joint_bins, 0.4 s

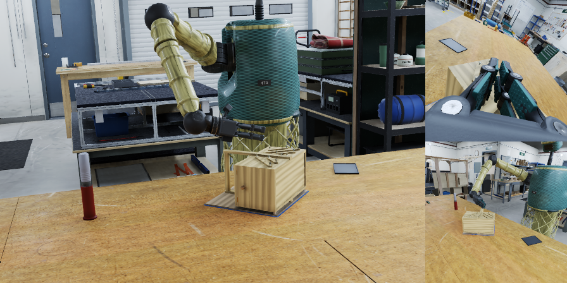R joints 118 25 19 91 51 -65 29, 778 -80 235, -9 97 -24, 98 13 16, 6. Torso joints 673. Base. Camera 2573 -239 626, -97 0 -22, 1 100 -5

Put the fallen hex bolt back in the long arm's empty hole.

118 133 134 128 137 119 135 0 128 128 128 128
